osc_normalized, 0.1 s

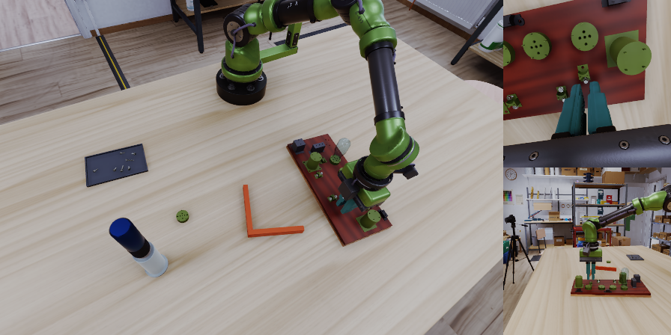R 524 -16 45, 0 0 -100, 98 -17 0, 10. Camera 622 -380 588, -45 34 -83, 52 85 7

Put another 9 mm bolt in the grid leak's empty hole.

[-0.001, 0.000, 0.003, 0.000, 0.000, 0.000, 0.78]
